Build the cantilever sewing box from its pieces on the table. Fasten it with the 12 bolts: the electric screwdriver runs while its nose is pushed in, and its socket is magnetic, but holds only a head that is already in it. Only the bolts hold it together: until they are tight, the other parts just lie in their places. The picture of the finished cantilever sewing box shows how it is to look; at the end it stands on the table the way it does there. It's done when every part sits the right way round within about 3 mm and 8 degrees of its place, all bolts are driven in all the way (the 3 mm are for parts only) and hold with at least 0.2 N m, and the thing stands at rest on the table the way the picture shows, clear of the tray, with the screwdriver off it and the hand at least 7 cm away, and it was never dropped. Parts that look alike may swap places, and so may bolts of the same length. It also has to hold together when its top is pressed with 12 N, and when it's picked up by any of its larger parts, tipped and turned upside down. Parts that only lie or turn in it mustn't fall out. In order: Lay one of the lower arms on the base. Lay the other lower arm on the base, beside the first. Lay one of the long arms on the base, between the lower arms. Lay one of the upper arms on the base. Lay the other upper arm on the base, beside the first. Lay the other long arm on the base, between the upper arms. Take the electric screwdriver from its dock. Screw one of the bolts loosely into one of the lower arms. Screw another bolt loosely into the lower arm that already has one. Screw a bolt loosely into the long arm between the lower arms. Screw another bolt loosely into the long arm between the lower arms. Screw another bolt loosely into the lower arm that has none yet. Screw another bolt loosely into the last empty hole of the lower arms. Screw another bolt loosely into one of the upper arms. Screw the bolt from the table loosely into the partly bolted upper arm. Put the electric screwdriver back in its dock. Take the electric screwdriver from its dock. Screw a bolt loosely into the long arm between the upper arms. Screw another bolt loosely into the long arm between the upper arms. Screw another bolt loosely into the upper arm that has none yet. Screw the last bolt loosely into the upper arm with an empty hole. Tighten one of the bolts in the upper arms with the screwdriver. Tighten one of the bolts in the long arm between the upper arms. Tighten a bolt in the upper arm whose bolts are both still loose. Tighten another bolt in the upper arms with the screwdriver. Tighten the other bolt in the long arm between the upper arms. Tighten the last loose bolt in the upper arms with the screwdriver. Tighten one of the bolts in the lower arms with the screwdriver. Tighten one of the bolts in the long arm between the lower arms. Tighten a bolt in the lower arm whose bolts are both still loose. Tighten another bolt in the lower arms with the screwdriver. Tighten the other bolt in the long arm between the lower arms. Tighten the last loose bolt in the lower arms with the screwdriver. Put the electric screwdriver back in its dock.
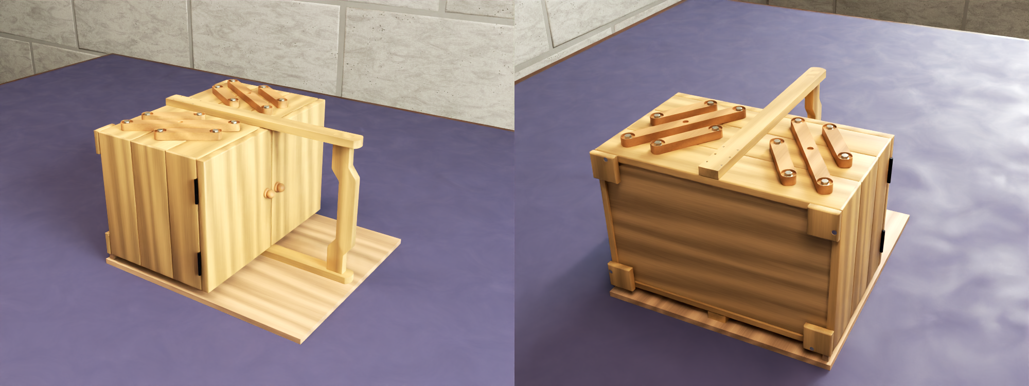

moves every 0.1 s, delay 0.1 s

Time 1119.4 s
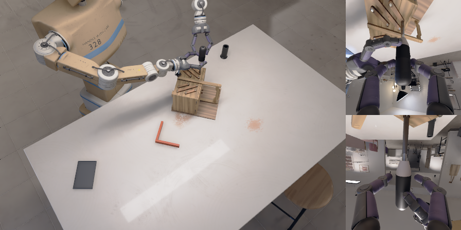C557 R537772511587519546453497588050t500466646i500533647e424746458 L538763513511575434599501517028t500522645i500477646e501713605

R498502500 L498503500
R498501499 L498504500
R497500500
R497500500 L498503500
